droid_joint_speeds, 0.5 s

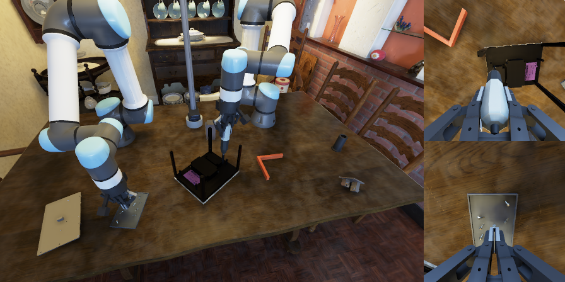R joints -5 12 124 134 90 -169, 525 -325 818, -3 1 -100, -27 -96 0, 2. L joints 28 -5 114 110 87 -122, 379 88 978, -1 -5 -100, 50 -87 3, 32. Camera 957 -89 1446, -74 15 -66, 20 98 0

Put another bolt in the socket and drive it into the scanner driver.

[0.00, 0.00, 0.00, 0.00, 0.00, 0.00, 1.00, 0.00, 0.01, 0.01, 0.01, 0.00, 0.00, 0.74]
